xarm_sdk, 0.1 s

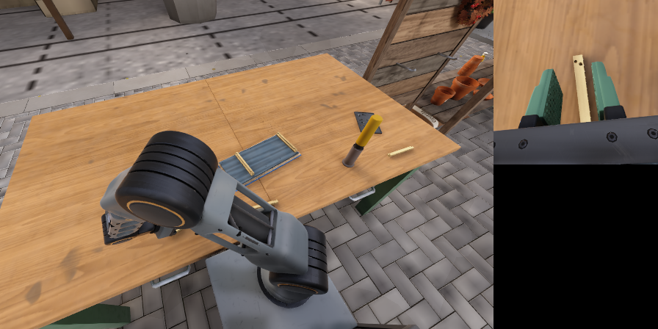R 325 211 67, 19 -74 -64, -97 -24 0, 34. Base. Camera 9 138 665, 56 -23 -79, -38 -92 0
arm.set_servo_cartesian([324.8, 210.9, 66.8, 179.8, -50.0, -75.7])
arm.set_gripper_position(312)
base.move(0.0, 0.0, 0.0)

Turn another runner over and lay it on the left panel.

arm.set_servo_cartesian([324.8, 211.0, 64.7, 179.8, -50.0, -75.7])
arm.set_gripper_position(266)
